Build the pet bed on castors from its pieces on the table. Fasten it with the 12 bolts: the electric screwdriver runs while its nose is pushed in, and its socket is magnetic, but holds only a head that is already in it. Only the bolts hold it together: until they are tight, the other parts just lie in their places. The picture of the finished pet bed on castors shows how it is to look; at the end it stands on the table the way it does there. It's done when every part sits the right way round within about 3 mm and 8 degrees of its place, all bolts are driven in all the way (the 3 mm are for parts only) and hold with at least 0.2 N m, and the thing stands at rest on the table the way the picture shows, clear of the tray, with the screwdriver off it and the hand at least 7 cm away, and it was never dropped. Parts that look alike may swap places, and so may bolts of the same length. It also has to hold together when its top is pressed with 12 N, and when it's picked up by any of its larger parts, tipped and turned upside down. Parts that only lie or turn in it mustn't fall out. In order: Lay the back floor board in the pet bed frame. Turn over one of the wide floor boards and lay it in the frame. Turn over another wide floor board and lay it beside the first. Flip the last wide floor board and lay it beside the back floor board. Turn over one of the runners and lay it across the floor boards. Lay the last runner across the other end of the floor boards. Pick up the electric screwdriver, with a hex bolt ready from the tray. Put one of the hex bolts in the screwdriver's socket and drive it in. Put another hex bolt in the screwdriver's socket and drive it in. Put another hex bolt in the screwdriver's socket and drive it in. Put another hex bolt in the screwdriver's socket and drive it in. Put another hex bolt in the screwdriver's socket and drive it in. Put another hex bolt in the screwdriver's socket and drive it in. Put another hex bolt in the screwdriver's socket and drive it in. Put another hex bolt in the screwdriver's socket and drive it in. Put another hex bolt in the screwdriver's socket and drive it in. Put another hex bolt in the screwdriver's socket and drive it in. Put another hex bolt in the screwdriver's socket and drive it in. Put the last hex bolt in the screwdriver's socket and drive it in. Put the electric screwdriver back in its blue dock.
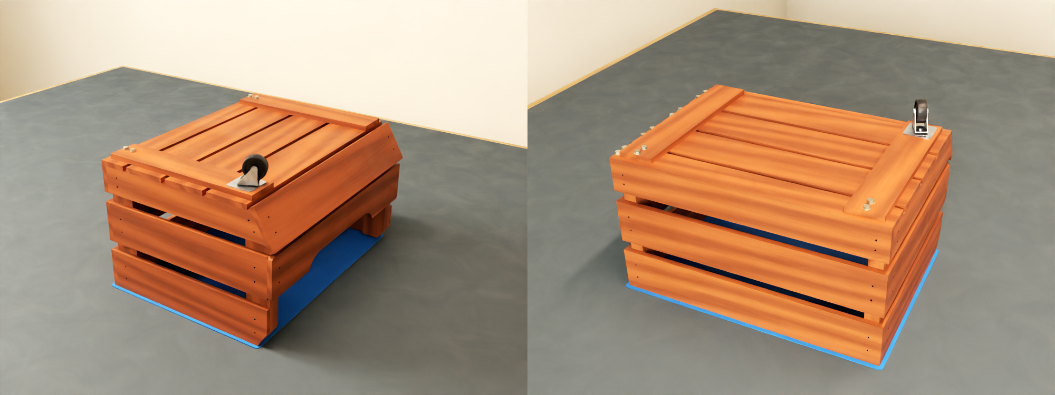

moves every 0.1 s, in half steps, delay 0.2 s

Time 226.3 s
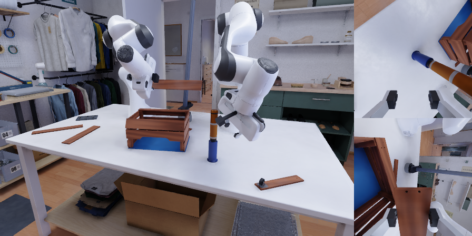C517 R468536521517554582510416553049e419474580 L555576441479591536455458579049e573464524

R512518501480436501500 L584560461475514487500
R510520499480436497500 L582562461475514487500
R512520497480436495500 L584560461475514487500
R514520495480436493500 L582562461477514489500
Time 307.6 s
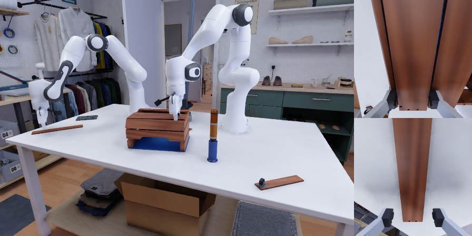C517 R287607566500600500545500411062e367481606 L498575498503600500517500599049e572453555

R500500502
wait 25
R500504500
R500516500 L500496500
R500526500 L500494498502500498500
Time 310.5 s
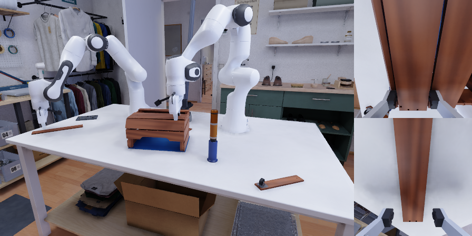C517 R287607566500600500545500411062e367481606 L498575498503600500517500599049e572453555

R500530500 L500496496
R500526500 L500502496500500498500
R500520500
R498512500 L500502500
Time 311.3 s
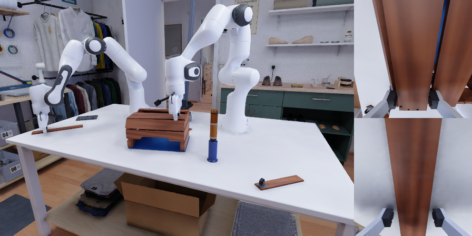C517 R287615567500600500545500411062e364486605 L498575498504600500517499599049e572453554

R500500500500500500460
R500500500500500500460
R500500500500500500460
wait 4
R500500500500500500460
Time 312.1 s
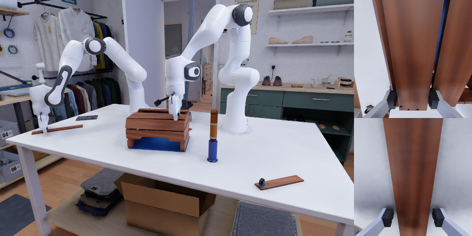C517 R287615566500600500545500411055e364486605 L498575498504600500517499599049e572453554

R500500500500500500490
R500500500500500500490
R500500500500500500490
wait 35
L500496502500500498500
hold
L500500502500500496500
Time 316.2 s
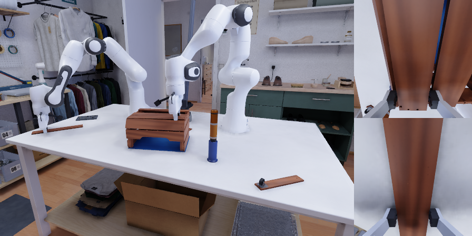C517 R287615566500600500545500411049e364486605 L498574498504600500517499599049e572453554

L500504502
L500504502
L500504500
L500502500
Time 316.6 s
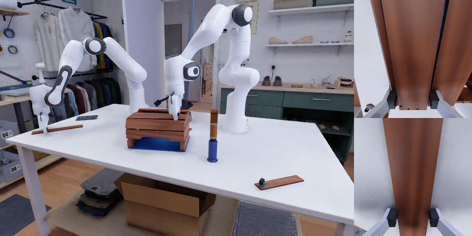C517 R287615566500600500545500411049e364486605 L498575498506600500516499599049e572453554

hold
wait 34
L500502500500500500515
L500502500500500500506
hold
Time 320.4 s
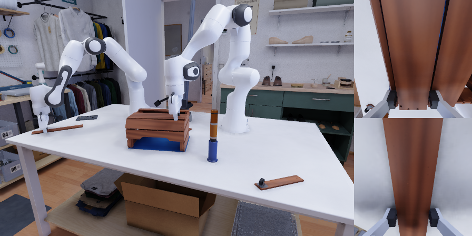C517 R287615566500600500545500411049e364486605 L498575498506600500517499599049e572453554

hold
R500498500
R500492500
R500482500 L500500500
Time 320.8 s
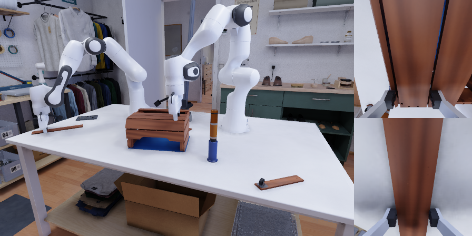C517 R287615566500600500545500411049e364486605 L498575498506600500517499599054e572453554

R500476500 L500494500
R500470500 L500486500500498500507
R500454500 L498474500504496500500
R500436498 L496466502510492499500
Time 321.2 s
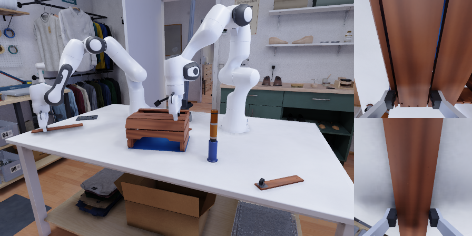C517 R287611566500600500545500411049e366483606 L498574498506600500516499599055e572453555

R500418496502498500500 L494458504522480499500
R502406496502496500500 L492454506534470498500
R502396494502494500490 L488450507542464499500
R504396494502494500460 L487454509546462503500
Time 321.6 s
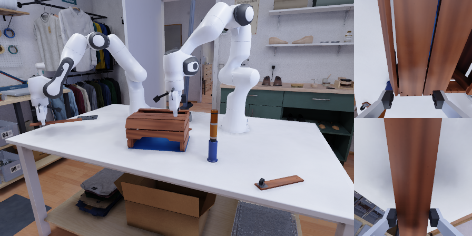C517 R287597566499600500546500411050e373474609 L497567499506599512506488599061e574453555

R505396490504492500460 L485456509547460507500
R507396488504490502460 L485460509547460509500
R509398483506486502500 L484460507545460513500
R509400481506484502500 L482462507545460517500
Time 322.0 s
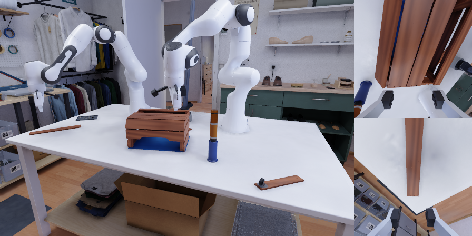C517 R288575564498600502550502414029e382466613 L494557501495590543480457588061e573453552

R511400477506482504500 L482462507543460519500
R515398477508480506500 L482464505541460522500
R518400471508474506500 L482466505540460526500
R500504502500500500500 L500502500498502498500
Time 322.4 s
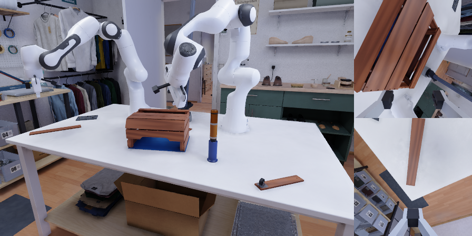C517 R291553561495600505560507420000e391460616 L490549503469571563465429562061e575453550

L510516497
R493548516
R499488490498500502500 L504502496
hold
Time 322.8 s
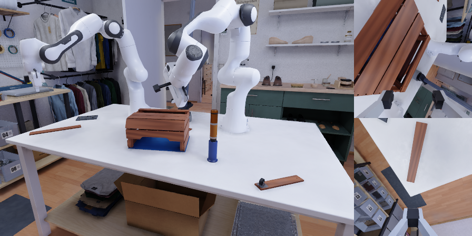C517 R291552560495600507562508422000e391460616 L490548504466568564464427559061e575453551

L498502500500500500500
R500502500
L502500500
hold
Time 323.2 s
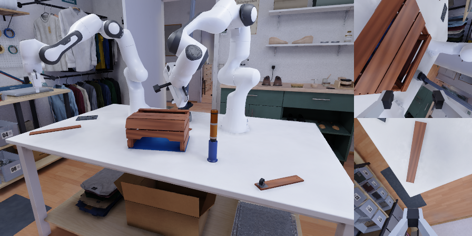C517 R291551560494600506562509422000e390460616 L490548503466568564464427559061e575453550

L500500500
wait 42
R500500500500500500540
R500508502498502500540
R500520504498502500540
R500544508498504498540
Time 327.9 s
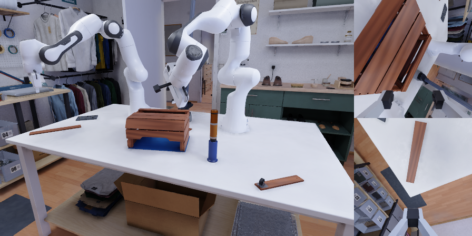C517 R291551560494600506562508422000e390460616 L490548503466568564464427559061e575453550

R503570512498508498540
R503588516498510496540
R505596516498508496540
R505598516496508498531
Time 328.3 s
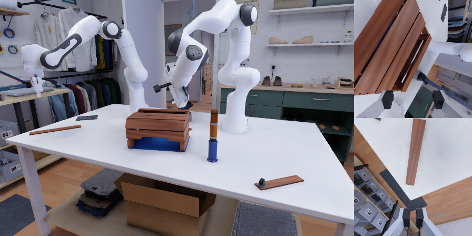C517 R291562562496600505558506419024e387463614 L490548503466568564464427559061e575453550

R507598516496510498500
R505598516496510498500
R505598516496508498500
R505596516496508498500
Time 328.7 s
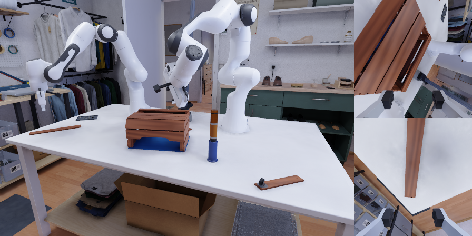C517 R292583565499600503552503415062e379469610 L490548503466568564464427559061e575453551

R503590514498508498500
R503572510498506498500
R502550506498504500500
R500524504
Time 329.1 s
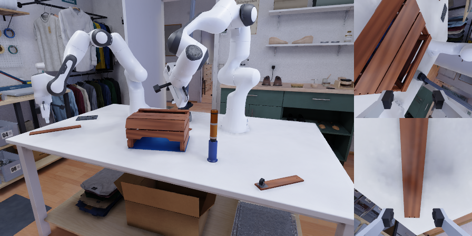C517 R293603568501600501547500412062e371477607 L490548503466569564464427559061e575453551

hold
R500502500
hold
R500500500
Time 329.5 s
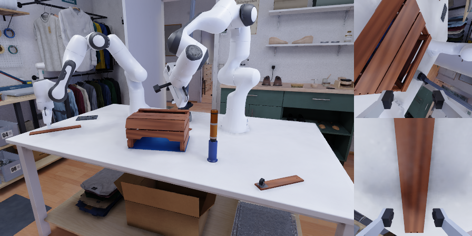C517 R293608569500600500546500411062e370478606 L490548503466568564464427559061e575453550

hold
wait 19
R500502498
R500512498
R500522496
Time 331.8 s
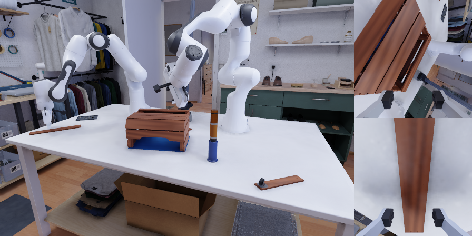C517 R293608569500600500546500411062e370478606 L490548503466568564464427559061e575453550

R500528498
R500524498
R500518498
R500512498
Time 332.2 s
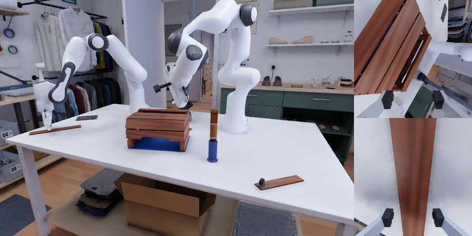C517 R293612568501600500546500411062e368481605 L490548503466568564464427559061e575453550

R500510500
R498506500
R500504500
hold
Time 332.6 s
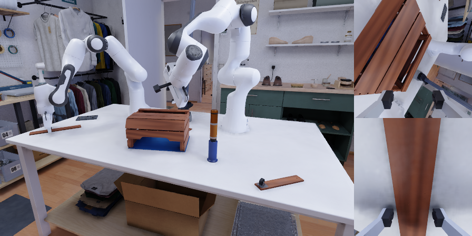C517 R293615568500600500546500411062e367483604 L490548503466568564464427559061e575453550

hold
R500500500500500500460
R500500500500500500460
R500500500500500500460
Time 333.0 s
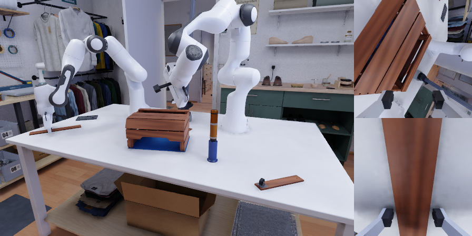C517 R293615568500600500546500411062e367483604 L490548503466568564464427559061e575453550

R500500500500500500490
R500500500500500500490
R500500500500500500490
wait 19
R500496500
R500490500
R500484500
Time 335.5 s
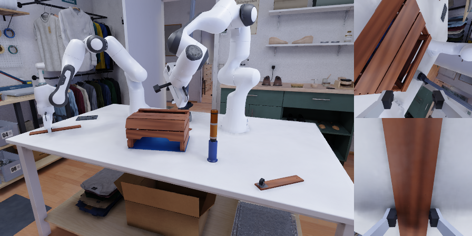C517 R293615568500600500546500411049e367483604 L490548503466568564464427559061e575453550

R500480500
R500480500
R500484500
hold
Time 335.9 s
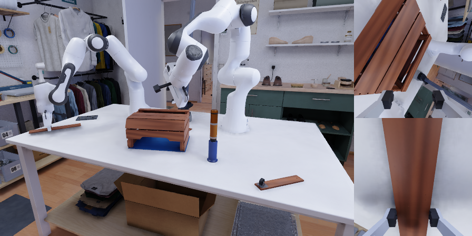C517 R293611568500600500546500411049e368480605 L490548503466568564464427559061e575453550

hold
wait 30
R500498498
R500488498 L498492502504496502500
R500472498 L496480504508492506500
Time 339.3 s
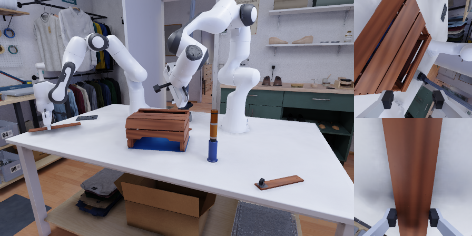C517 R293610568500600500546500411049e369480605 L490548503466568564464427559061e575453550

R500444500500498500500 L495472510517482513500
R504420500502494500500 L491468517525472521500
R504400498504490502500 L487468521532464528500
R506394498506488502500 L485468523532460532500
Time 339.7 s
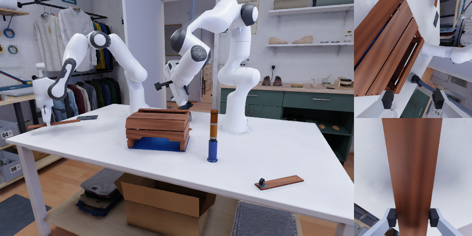C517 R294600568500600500548500412049e374474608 L488543506452557567465418545061e577452553

R508392498506482504500 L485472525532458534500
R512390497508478506500 L483474525530458538500
R516392495510472505500 L481478523526460538500
R518394495510468507500 L481480523520462539500
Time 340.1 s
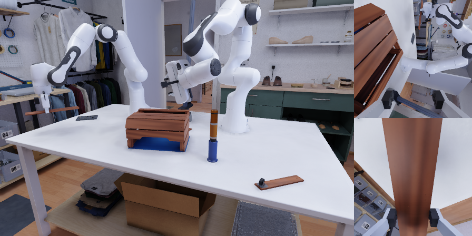C517 R295577567496600504559506419049e385464613 L485536511423526558479404515061e583451558

R520396493513464509500 L481486519516470531500
R523396489513458513500 L485494515509480521500
R527398482513452515500 L489500511505488510500
R529400476511448517500
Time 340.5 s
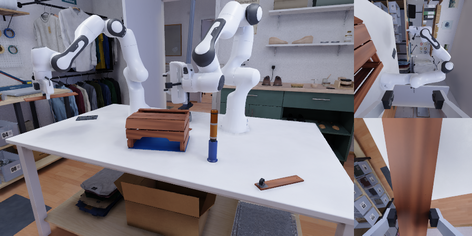C517 R300555566486599510577517439049e398456620 L481533515409501541499400501061e584451561

R530406468511446519500
R530410460509444521500
R533420450505442524500
R535426444503442524500
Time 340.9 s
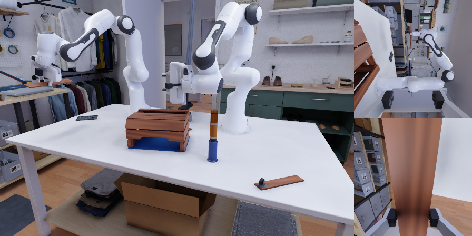C517 R306535559468594509591533476049e410452628 L480533516408500539500400500061e585451561

R536436436499442524500
R536442430497440524500
R539450423493440524500
R543454417489442523500
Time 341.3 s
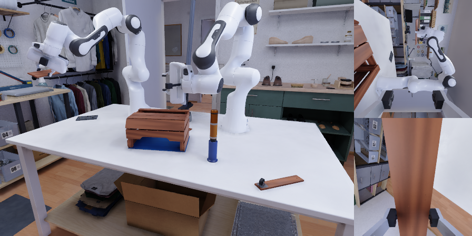C517 R314520546451587491585549516049e418451633 L480533515408500539500400500061e585451561

R547462413487442521500
R549468413485440521500
R557474412483440519500
R563478414481440517500
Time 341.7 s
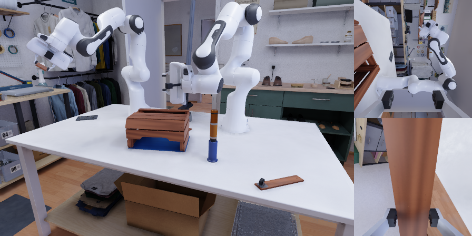C517 R324512528448576462561564545049e420451635 L480533516408500539500400500061e585451561

R562484426483448513500
R551490445485460509500
R547494453486464507500
R546498457486466507500
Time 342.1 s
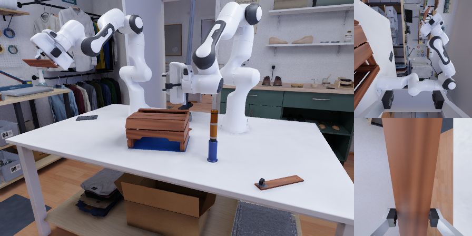C517 R336507513460565435534576555049e416451635 L480533516408500539500400500061e585451561

R548498463488468507500e472504502
R552500467488470505500
R554500467488468503500
R560504466488466503500
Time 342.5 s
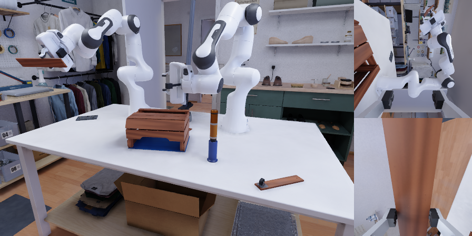C517 R347507505475556421517583554049e409452636 L480533516408500539500400500061e585451561

R576506467486460501500
R590510469482454499500
R599514474480452497500e371564528
R607518482482450497500
